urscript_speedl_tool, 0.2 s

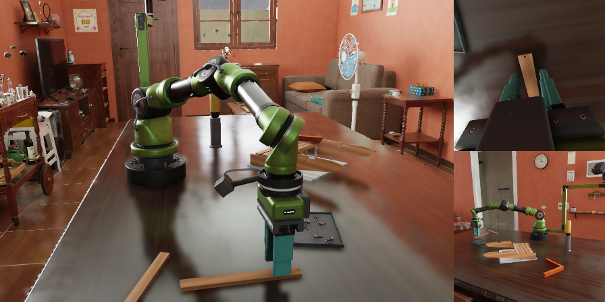R 78 352 595, -1 100 0, 18 0 -98, 36. Camera 382, 0 27 96, 100 2 0

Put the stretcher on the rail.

speedl(in_tool([-0.090, -0.001, 0.028, -0.04, 0.03, -0.04]), a=5)
rq_move(158)
